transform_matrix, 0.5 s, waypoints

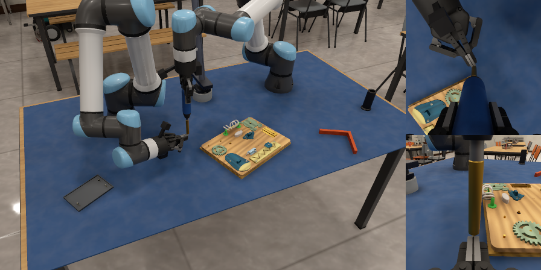R 364 -241 81, -34 91 -23, 94 35 0, 0. L 361 -218 275, -2 2 -100, -99 13 2, 32. Camera 1337 -579 925, -71 31 -63, 40 92 1
right matrix: -0.081 0.938 -0.336 0.364 0.216 0.346 0.913 -0.241 0.973 0.001 -0.230 0.081; gripper: 0.000
left matrix: -0.128 -0.991 -0.021 0.361 -0.992 0.128 0.017 -0.218 -0.014 0.023 -1.000 0.275; gripper: 0.032

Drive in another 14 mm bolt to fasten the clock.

right matrix: -0.081 0.938 -0.337 0.363 0.215 0.347 0.913 -0.240 0.973 0.001 -0.230 0.081
left matrix: -0.606 -0.796 -0.005 0.359 -0.796 0.606 -0.002 -0.219 0.004 0.003 -1.000 0.276; gripper: 0.000
